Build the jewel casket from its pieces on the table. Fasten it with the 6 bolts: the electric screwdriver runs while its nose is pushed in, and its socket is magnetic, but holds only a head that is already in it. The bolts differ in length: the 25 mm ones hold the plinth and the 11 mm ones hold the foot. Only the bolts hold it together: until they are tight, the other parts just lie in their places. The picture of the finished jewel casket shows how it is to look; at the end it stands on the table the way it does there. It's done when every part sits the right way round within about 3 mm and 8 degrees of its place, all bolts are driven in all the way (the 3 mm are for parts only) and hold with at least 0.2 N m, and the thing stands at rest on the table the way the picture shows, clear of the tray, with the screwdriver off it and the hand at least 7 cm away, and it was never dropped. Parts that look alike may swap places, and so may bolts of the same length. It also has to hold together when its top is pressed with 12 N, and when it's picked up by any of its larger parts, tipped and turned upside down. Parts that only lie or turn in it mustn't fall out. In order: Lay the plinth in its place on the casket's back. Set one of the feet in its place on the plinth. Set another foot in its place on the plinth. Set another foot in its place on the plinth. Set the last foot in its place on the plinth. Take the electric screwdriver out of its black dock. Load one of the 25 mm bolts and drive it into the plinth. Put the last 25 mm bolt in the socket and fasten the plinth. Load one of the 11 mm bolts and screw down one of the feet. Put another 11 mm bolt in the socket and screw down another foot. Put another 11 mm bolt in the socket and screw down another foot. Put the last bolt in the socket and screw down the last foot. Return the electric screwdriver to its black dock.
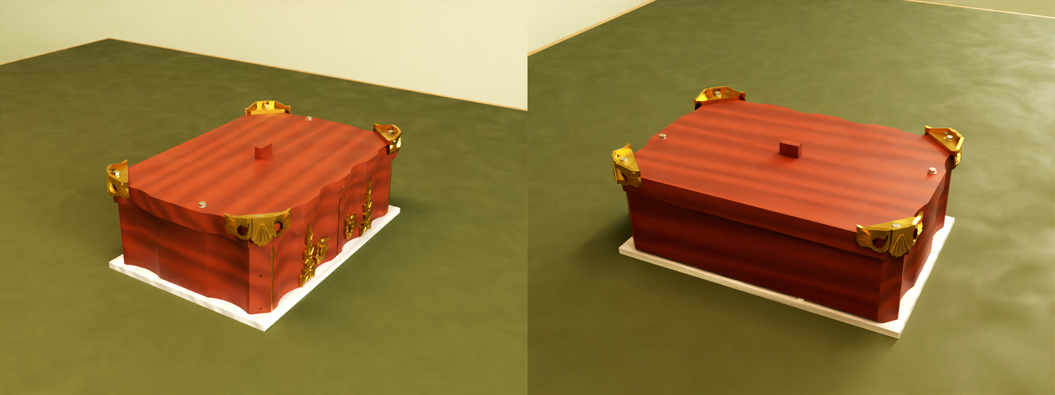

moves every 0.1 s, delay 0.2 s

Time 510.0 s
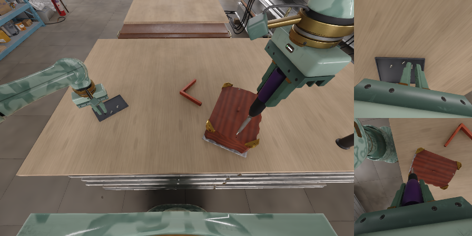C556 R551558304501600500491500600034e617521282 L417625342500600500411500455012e383558279 E500556

R503503498
R503503498
R502503498
R501503499
R500502499
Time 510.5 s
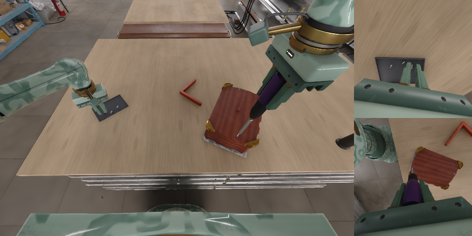C556 R553561303501600500491500600034e619523280 L417625342500600500411500455012e383558279 E500556

R500502499
R500502499
R500501499
R500500499
hold
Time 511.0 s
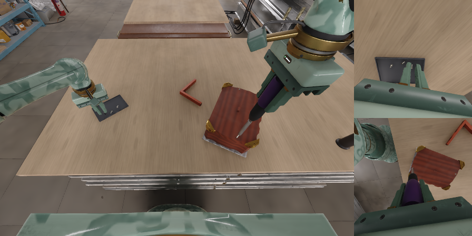C556 R553562303501600500491500600034e619524280 L417625342500600500411500455012e383558279 E500556

R500499500
R500500500
hold
hold
hold
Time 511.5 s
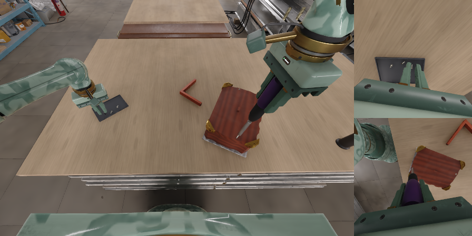C556 R553563303501600500491500600034e619524280 L417625342500600500411500455012e383558279 E500556

hold
hold
hold
hold
hold
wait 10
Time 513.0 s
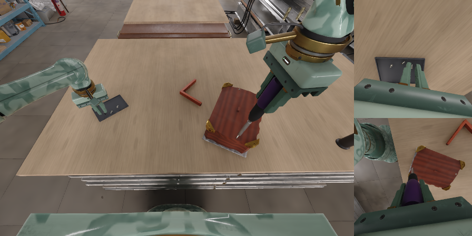C556 R553563303501600500491500600034e619524280 L417625342500600500411500455012e383558279 E500556

hold
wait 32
R500499500
R500499501
hold
R500500500
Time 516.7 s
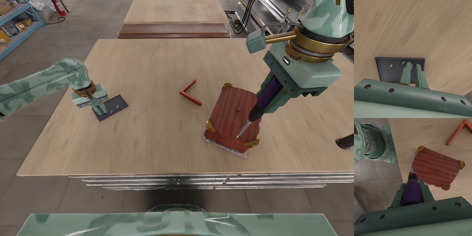C556 R553563303501600500491500600034e619524280 L417625342500600500411500455012e383558279 E500556

R500500501
hold
hold
R501500500
hold
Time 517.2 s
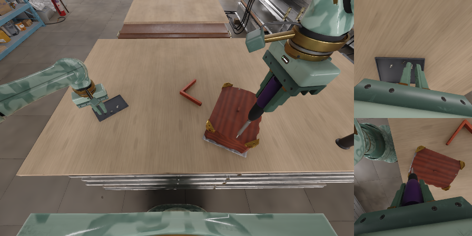C556 R553563304501600499491501600034e619524281 L417625342500600500411500455012e383558279 E500556

R500499500
R500499499
R500500498
hold
R500499498
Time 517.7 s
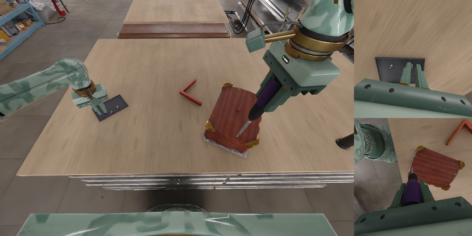C556 R553563304501600499491501600034e619524280 L417625342500600500411500455012e383558279 E500556

hold
hold
hold
hold
hold
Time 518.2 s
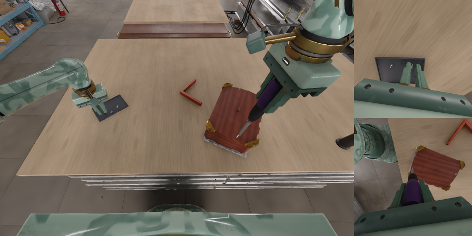C556 R553563303501600500491500600034e619525280 L417625342500600500411500455012e383558279 E500556

hold
Re500483495
hold
R500498499
hold
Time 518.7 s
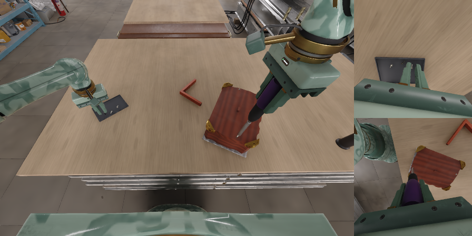C556 R553564304501600500491500600034e619521279 L417625342500600500411500455012e383558279 E500556

hold
hold
hold
hold
hold
